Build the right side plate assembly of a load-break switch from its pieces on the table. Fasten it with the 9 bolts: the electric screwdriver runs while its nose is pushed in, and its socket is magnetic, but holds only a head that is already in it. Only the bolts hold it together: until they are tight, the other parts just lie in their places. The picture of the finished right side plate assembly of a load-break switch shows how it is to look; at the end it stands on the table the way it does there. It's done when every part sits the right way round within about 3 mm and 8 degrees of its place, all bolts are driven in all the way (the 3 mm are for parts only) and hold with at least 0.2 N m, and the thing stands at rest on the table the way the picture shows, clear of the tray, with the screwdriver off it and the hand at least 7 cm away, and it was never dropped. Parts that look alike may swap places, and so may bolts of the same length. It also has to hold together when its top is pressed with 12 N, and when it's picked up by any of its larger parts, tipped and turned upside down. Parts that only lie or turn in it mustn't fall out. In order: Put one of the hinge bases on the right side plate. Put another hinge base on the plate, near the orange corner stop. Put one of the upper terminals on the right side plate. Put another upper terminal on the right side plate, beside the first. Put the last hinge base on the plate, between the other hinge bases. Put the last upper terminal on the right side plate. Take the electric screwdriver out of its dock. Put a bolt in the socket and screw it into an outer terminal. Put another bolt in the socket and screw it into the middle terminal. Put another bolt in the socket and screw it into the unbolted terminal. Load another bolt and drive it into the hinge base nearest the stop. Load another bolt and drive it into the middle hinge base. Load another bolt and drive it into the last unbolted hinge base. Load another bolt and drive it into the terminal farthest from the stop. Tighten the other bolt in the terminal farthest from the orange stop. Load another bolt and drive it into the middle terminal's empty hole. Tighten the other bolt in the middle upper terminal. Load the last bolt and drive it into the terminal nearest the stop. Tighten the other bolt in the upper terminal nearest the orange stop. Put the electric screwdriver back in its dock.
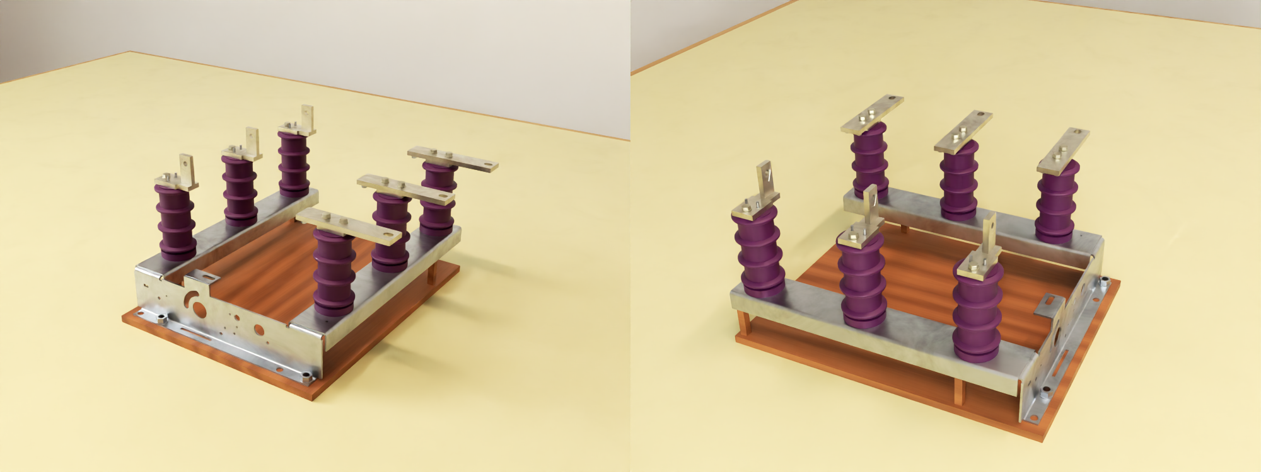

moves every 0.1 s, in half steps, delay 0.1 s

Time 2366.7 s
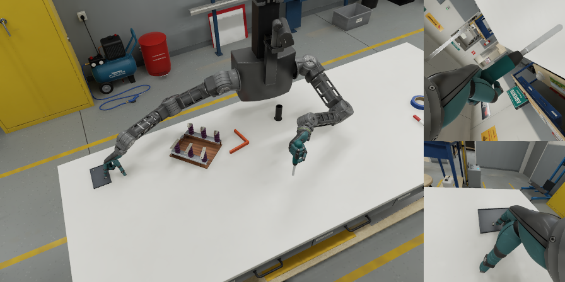C546 R338828517502592462401507512069t515488623i515601625m506543574r490540566e415791607 L576769476526504403597496526000t536437603i520464569m505465569r491468563e649798583

R500504498 Lr500491490
R501502496
R504500493i500506498
R504500493
R504500491i500506498 Lm501489491
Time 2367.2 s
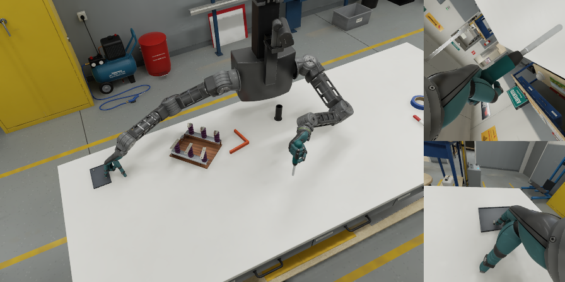C546 R338829516502592462401507512070t515488623i515602625m506543574r490540566e415790607 L576769476526504403597496526000t536437603i520464569m505465569r491468563e649798583

R503500489i500502499
R501498489
R501498489
R501500489
R500500490 Lm499488491
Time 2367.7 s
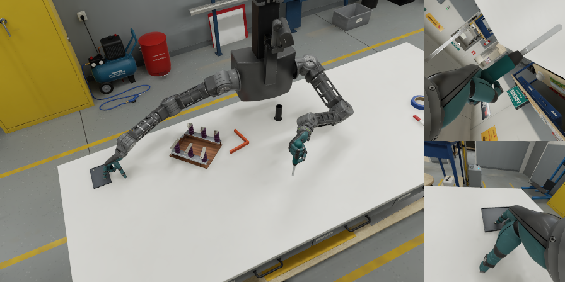C546 R339829514502592462401507512072t515487623i515606623m506543574r490540566e414789605 L576769476526504403597496526000t536437603i520464569m506465569r491468563e649798583

R498500492 Lr499491491
R499500494 Li500492487
R499500494
R499500494
R499500494
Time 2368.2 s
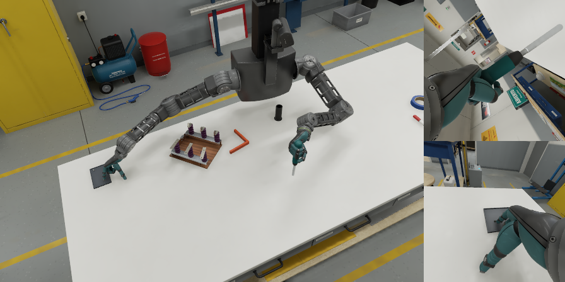C546 R339829512502592462401507512072t515488623i515606623m506543574r490540566e414787603 L576769476526504403597496526000t536437603i519464569m505465569r491468563e649798583

R499500494
R499500494i500499501
R499500496 Li501492487
R497500497 Lr499492490
R497500495 Lm500489491
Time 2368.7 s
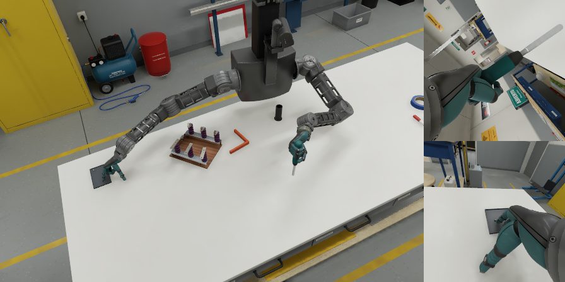C546 R338829510502592462401507512072t515487623i515606623m506543574r490540566e414786602 L576769476526504403597496526000t536437603i519464569m505465569r491468563e649798583

R497500495
R497498497
R498500499
R498498499 Li502492488
R500492498
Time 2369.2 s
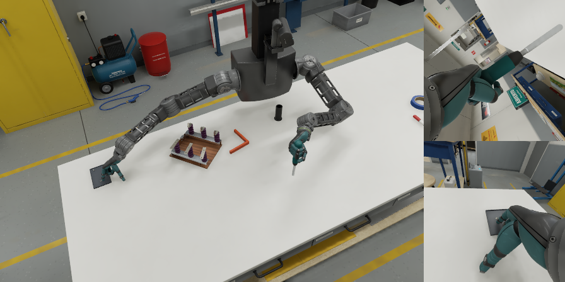C546 R338829510502592462401507512072t515488623i515605624m506543574r490540566e414785600 L576769476526504403597496526000t536437603i519464569m505465569r491468563e649798583

R500482498t500505502i500492502
R494476501500498502500t500512502i500484500
R487476505503498503500t500511501i500485498
R471488509506496507500t500511499i500489492
R460498512508492508500t500509494i501488483
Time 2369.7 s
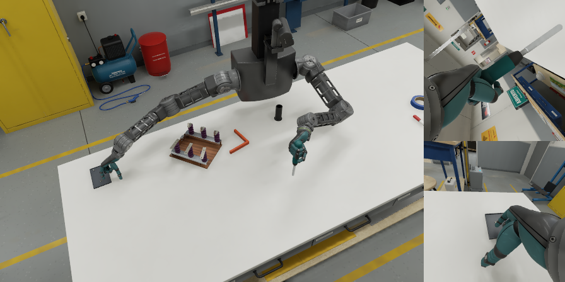C546 R336824510501593463401506511054t515498625i515590624m506543574r490540566e414784600 L576769476526504403597496526000t536437603i520464569m506465569r491468563e649798583

R454504515508490508500t500511488i501489486
R452504516508490508500t501512484i501490491 Li501492488
R460504512506492509500t501511487i501490498
R471500507504496507500t501512493i501488500 Lr499491491
R485502506503498503500t501510498i502488500
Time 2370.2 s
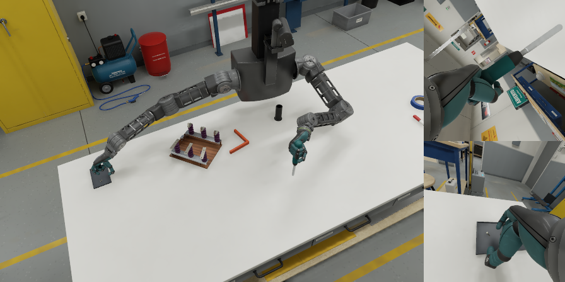C546 R324825514497595469400498503027t516516609i517573608m506543574r490540566e414778595 L576769476526504403597496526000t536437603i520464569m506465569r491468563e649798583

Rt501511500i501495500
Ri501496500
Rt501505500
Rt500503499i500498499
Rt500503497i501492496m500500499r500500498
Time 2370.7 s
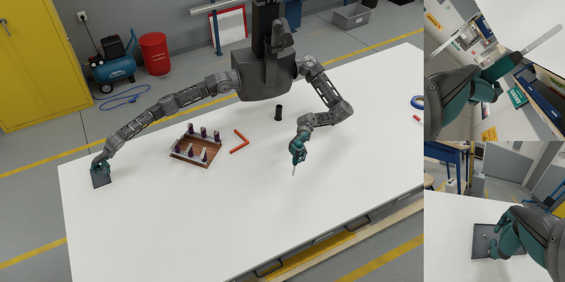C546 R322825515496596471400496502008t517530607i518561608m506543574r490540566e414777594 L576769476526504403597496526000t536437603i520464569m506465569r491468563e649798583

Rt501509494i502487493m500500497r500500497
Rt501510495i502488494m500500497r500500497
Rt500498502i499506503m500501502r500500502 Lr500491491
Rt499496504m500500502
Rm500500502
